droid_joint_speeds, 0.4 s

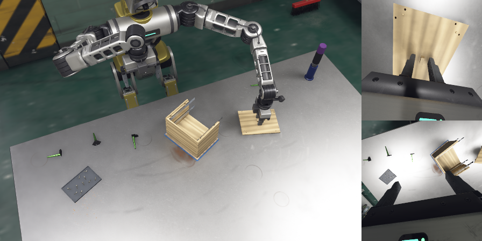R joints 117 29 -76 91 -63 114 -109, 389 -109 1173, 0 0 -100, 0 100 0, 110. L joints 81 53 -101 67 92 -71 -94, 507 402 787, -1 0 -100, 95 -31 -1, 31. Torso joints 372. Base. Camera 1249 -285 2148, -53 20 -82, 37 93 -1

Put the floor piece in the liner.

[0.00, 0.00, 0.00, 0.00, 0.00, 0.00, 0.00, 0.00, 0.02, 0.01, 0.01, 0.02, 0.00, -0.02, 0.01, 1.00, 0.000, 0.000, 0.000, 0.000]
